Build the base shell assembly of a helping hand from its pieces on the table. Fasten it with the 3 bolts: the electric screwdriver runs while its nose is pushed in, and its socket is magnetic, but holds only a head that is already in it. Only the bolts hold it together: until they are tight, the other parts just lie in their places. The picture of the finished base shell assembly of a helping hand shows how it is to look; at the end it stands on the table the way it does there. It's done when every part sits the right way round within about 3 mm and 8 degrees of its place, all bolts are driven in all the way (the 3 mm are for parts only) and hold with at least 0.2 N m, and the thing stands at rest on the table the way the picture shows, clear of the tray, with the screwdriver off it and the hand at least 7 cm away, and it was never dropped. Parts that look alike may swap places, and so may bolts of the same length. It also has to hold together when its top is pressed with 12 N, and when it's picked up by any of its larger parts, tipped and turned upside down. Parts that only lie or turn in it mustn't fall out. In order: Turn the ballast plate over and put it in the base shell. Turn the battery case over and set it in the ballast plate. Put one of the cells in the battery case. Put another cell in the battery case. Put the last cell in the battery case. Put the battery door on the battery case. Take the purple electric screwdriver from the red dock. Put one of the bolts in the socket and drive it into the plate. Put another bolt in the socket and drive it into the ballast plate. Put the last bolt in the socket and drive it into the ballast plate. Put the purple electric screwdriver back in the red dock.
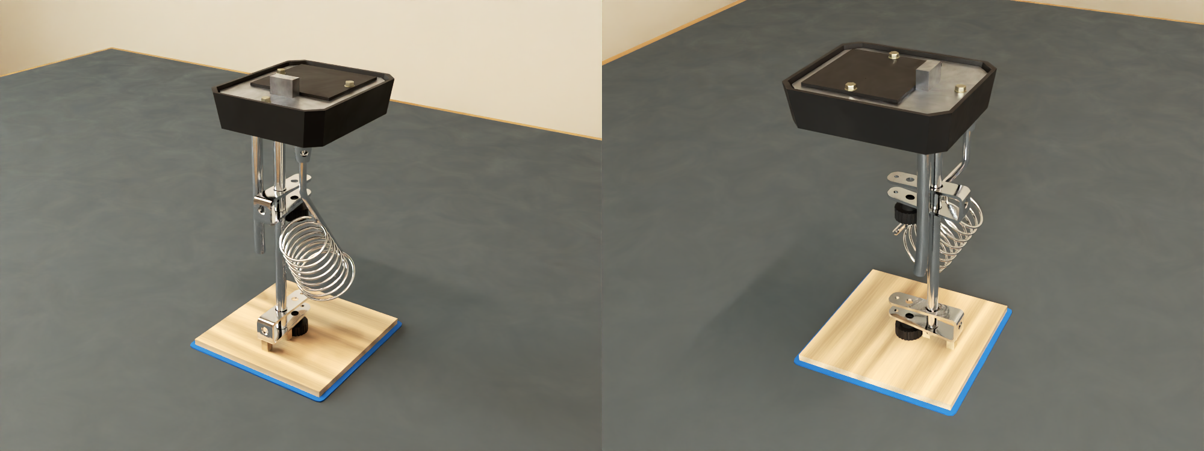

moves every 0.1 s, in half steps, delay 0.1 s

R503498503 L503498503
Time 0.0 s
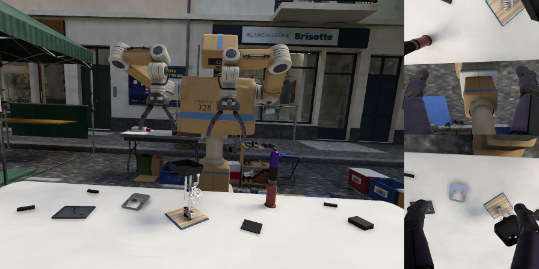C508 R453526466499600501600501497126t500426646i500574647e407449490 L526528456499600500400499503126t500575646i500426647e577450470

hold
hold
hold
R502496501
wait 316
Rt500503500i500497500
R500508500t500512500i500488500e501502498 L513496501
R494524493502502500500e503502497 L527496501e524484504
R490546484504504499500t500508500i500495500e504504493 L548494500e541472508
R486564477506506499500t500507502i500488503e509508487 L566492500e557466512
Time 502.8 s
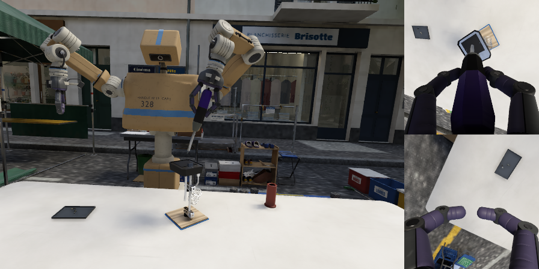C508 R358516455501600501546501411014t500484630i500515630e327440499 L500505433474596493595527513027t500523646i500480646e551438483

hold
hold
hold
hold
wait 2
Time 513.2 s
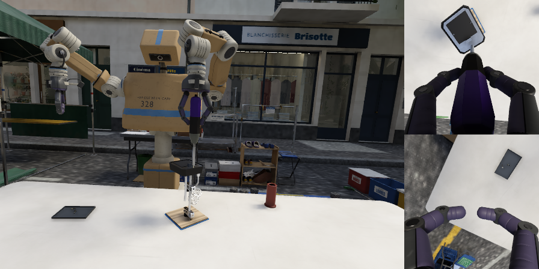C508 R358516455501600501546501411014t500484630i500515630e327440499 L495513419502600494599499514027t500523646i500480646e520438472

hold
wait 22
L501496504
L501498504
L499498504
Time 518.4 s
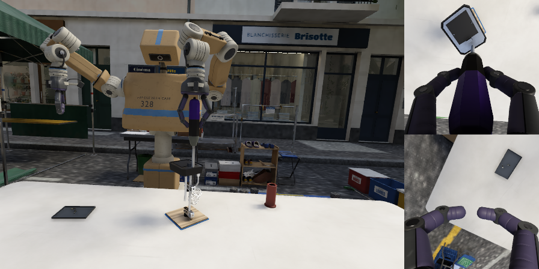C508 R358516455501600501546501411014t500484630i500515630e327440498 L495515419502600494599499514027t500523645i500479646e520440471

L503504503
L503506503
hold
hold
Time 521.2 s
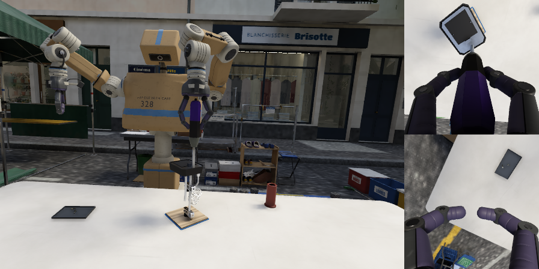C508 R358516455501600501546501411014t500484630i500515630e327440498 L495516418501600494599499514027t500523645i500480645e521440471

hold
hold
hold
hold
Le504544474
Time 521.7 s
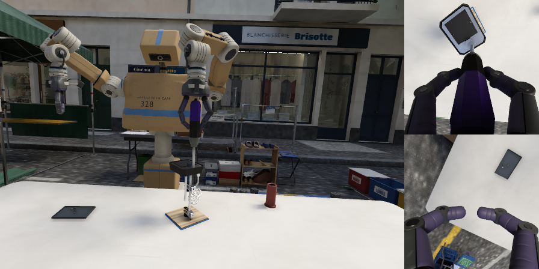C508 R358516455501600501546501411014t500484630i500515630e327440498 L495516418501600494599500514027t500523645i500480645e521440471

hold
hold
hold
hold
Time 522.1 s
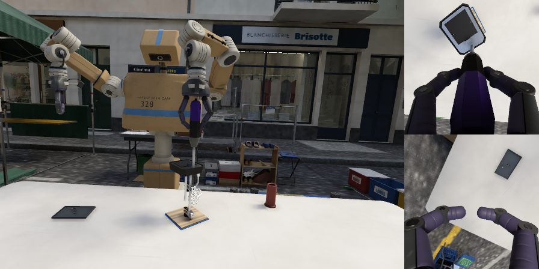C508 R358516455501600501546501411014t500484630i500515630e327440498 L496516418501600494599500514027t500523645i500480645e522445468

hold
hold
hold
hold
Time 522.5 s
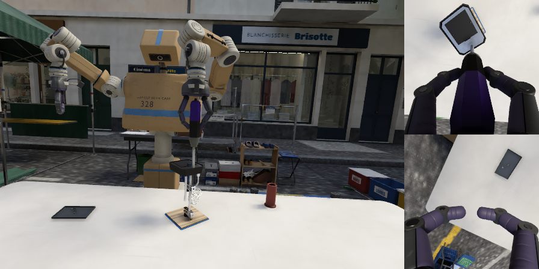C508 R358516455501600501546501411014t500484630i500515630e327440498 L495516418501600494599499514027t500523645i500480645e522445468

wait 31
Li500536481
hold
hold
hold
hold
hold
hold
hold
hold
hold
hold
hold
hold
hold
hold
hold
hold
hold
hold
hold
hold
hold
Lt500474489
hold
hold
hold
hold
hold
hold
hold
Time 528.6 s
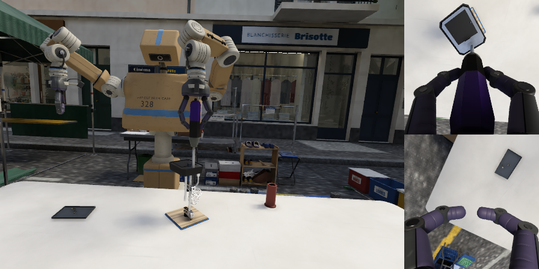C508 R358516455501600501546501411014t500484630i500515630e327440498 L495516418501600494599499514027t500523645i500480645e522445468

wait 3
Rt500503500i500498500
R508508498500496500500i500497499
R512522491500490500500t500504498i500494497e515496486 L503502503
R522538480500480500500t500506497i500490495 L503498503e492494502
R530554472498472500500t500506497i500490495 L505492503
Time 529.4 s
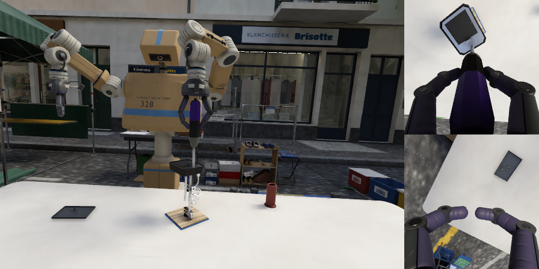C508 R359519454501600502551501414007t500488629i500511629e328440497 L495516418501600494599499514027t500523645i500480645e522445468

R534570464498466500500t500498502i500503503 L503482503e487486507
R537576460498462499500t500496503 L499474502e484480510
R539580459498460499500 L487464505497500505500e489474515
R541582460498460500500i500503501 L471464509495498512500
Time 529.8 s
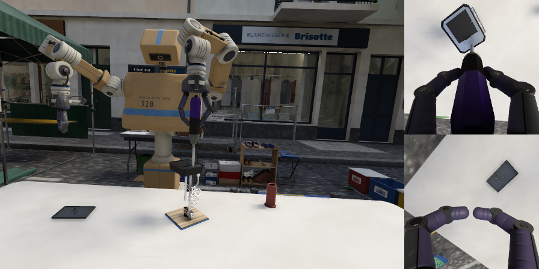C508 R367535445500600502572501430006t500488630i500511630e334445487 L495512418501600494599500514027t500523646i500480646e521441470

R543582460498460500500e545560441 L456474513492494518500
R543582458498458499500 L444486514490492525500
R541586457498458499500e547574451 L440510524487492530500
R539584457498460499500 L447530534486492533500
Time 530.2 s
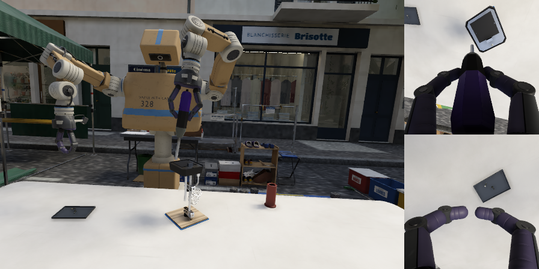C508 R375554435500600502590501456008t500487630i500512630e344456474 L484509420486598487597516517027t500523646i500480645e526439472

R541582457498460499500 L458546546487492536500e595558499
R539578457496460501500e566572467 L470558553487492538500
R538574461496464501500 L478568559489492538500
R533570467498466499500e564576484 L481572563489494538500
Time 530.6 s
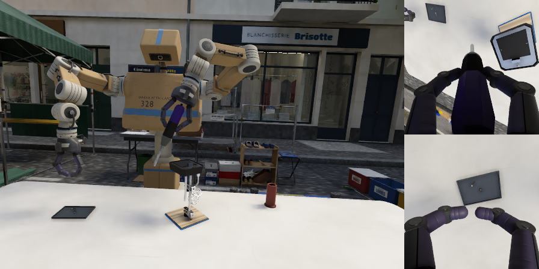C508 R384572425499600502599501484008t500487630i500512630e357471466 L474521429463589475588542520027t500523646i500480645e546451472

R525554475498472499500 L481574563489494538500
R516534483496482501500 L479574561491494537500
R510516491e527530499 L479576563491496539500
R502504500498498500500 L480576561491496539500e551616545
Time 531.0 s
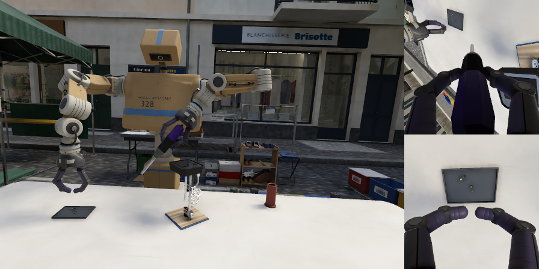C508 R389583420499600501600501502008t500487630i500512630e369483464 L469537442441574466572566520027t500523646i500480645e561471476

L479578561493494539500
L478576559493496537500
R499498502500500498500 L483572556492496533500
L486564551491496531500
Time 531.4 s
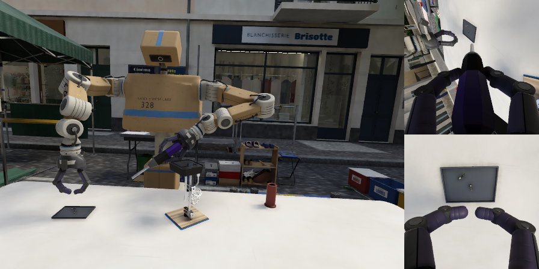C508 R389583419499600501600501502008t500487630i500512630e369485464 L464554454425553461550585519027t500523646i500480645e570497486

L490546540494498524500
L493534529494498516500e489540523
L494518518496498509500t500474489
hold
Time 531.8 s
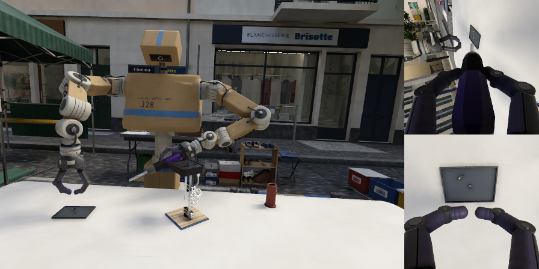C508 R389583419500600501600500502008t500487630i500512630e369485464 L462564460419539457536592516027t500524646i500480645e570512496

hold
hold
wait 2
L499498502
R499506502e506524500 L497506503e503524518
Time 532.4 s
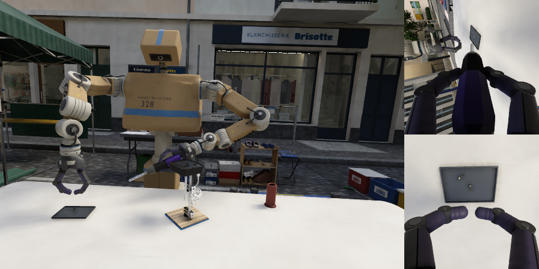C508 R389583419500600501600500502008t500487630i500512630e369485464 L462564461419539457535592516027t500524646i500480645e569513496

R499522502e504550501 L497522503e506554540
R497538505e504568501 L499538504e506574546
R497544505e504572501 L500542502e503578543
R497542505e504568501 L500540502e501574537
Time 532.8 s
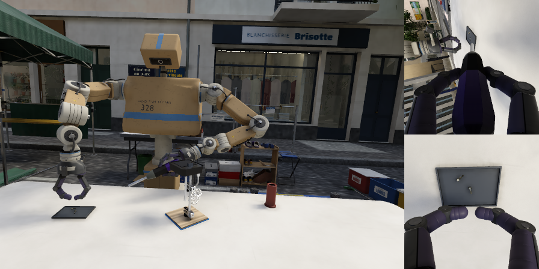C508 R389590419500600501600500502008t500487630i500512630e369494464 L462571461419539457535592516027t500524646i500480645e570523503

R499528502e506552500 L499526502e498558532
R499512504 L499510502e495542528
hold
hold
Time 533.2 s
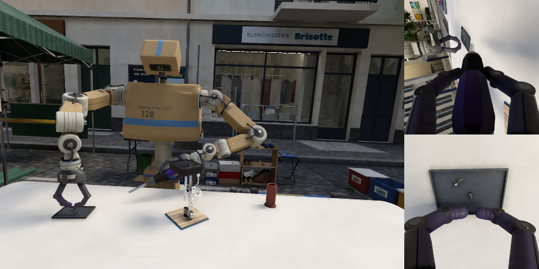C508 R389596419500600501600500502008t500487630i500512630e368505464 L462577461419539457535592516027t500524646i500480645e570536511

hold
hold
hold
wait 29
R499498504500498500500
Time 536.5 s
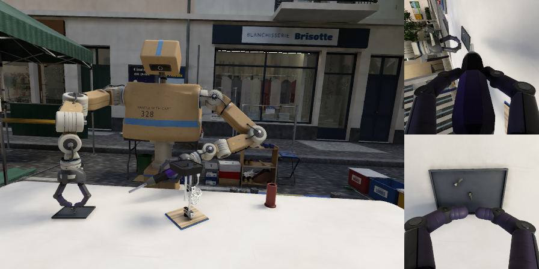C508 R389595419500600501600500502008t500487630i500512630e368505464 L462577461419539457535592516027t500524646i500480645e570537512

R499500504500494500500
R500504506500488500500
R498506509500482500500
R498508509500478500500
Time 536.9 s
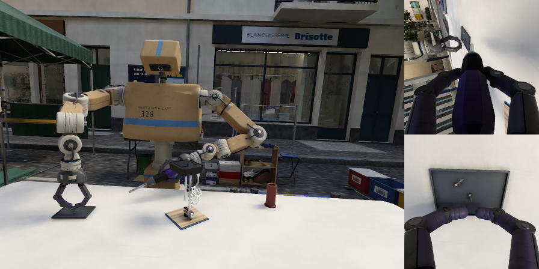C508 R389597420499600501599500511008t500487630i500512630e368505464 L462577461419539457535592516027t500524646i500480645e570537512

R498510509500476500500
R498510509500478500500
R498510509500482500500
R498508507500488500500
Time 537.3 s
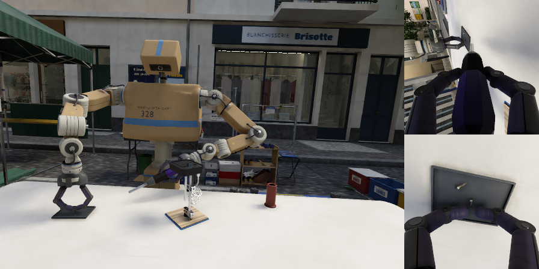C508 R389599420499600501597501525008t500487630i500512630e368506464 L462577461419539457535592516027t500524646i500480645e570537512

R499506504498494500500
R499504504
R499500504500500500500
hold
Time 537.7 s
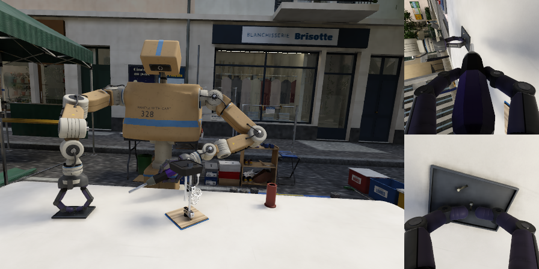C508 R389601421499600500596501529008t500487630i500512630e368507464 L462577461419539457535592516027t500524646i500480645e570537512

hold
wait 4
R499500504
R497502505
R497502505
